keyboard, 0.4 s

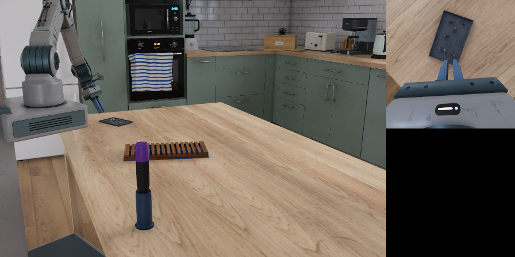R -460 456 1993, 42 90 -11, -24 0 -97, 11. Base. Camera 513, 0 27 96, 100 0 0

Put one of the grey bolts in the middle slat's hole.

> d6 f1 s20 k3 q3 l15
